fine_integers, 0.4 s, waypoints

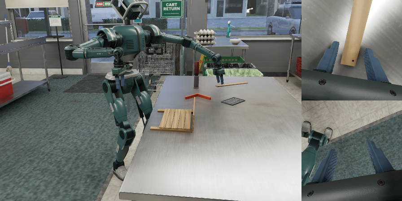R 373 -335 173, -1 0 -100, 50 -87 -1, 56. L 467 603 35, 9 22 -97, 92 -38 0, 46. Base. Camera 1776 -1292 631, -72 62 -32, 66 75 -2
37321,-33510,17258,-30297,-8115,61,5636,46709,60322,3533,-24872,-16652,-2937,4589,0,0,0

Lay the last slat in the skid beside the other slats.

37324,-33518,17254,-30297,-8113,63,5636,47022,61131,1356,-24864,-16629,-2984,4589,-1,-1,0
